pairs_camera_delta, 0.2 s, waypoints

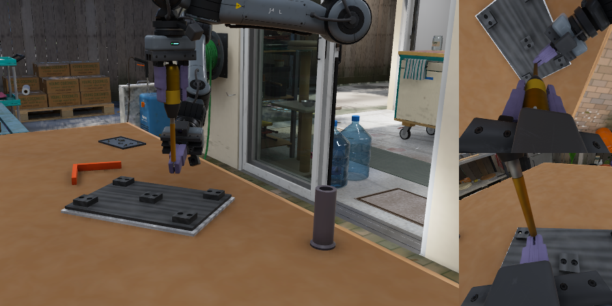R -121 28 1063, -10 59 -80, -99 -4 10, 2. L -121 -121 1009, 0 97 26, 88 -12 46, 35. Base. Camera 400, 1 -97 -26

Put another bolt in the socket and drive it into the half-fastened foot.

R: position x=+0 y=-1 z=-1 rotation rx=-0.2 ry=+0.0 rz=+0.0 grip=-2 | L: position x=+0 y=+0 z=-1 rotation rx=+0.1 ry=-1.5 rz=-0.4 grip=-10 | base forward=+0 left=+0 turn_left=+0.0
